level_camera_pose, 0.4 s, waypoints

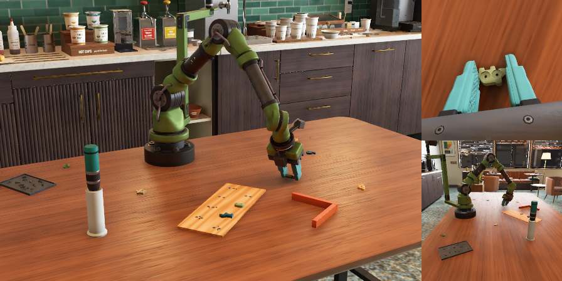R 241 587 1534, 27 87 42, 84 0 -54, 34. Camera 605, 0 30 95, 100 0 0
R560647634527587542584500446034

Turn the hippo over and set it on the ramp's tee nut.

R561647634512598518584500446032
